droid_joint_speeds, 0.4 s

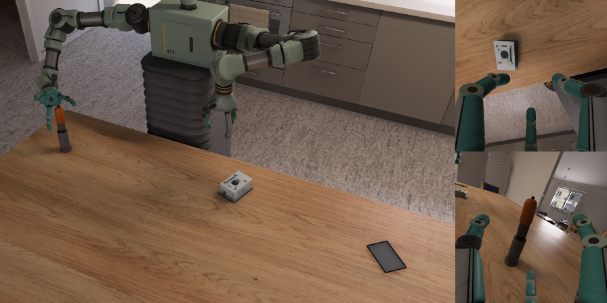R joints 47 82 -99 89 23 70 103, 439 -402 141, 71 71 3, 70 -69 -15, 142, tips 0 -82 147, 71 41 147, -71 41 146. L joints 127 61 -126 126 -105 93 -45, 380 303 229, 0 0 -100, 24 -97 0, 80, tips 0 48 147, 41 -24 146, -41 -24 146. Torso joints 350. Base. Camera 1621 788 1158, -74 -27 -61, -38 93 4

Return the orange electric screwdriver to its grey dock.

[-0.01, 0.01, 0.00, 0.00, -0.01, 0.01, 0.00, 0.00, 0.000, 0.000, 0.000, 0.000, 0.000, 0.000, 0.000, 0.000, 0.000, 0.00, 0.00, 0.00, 0.00, 0.00, 0.00, 0.00, 0.44, 0.000, 0.000, 0.000, 0.000, 0.000, 0.000, 0.000, 0.000, 0.000, 0.000, 0.000, 0.000, 0.000]
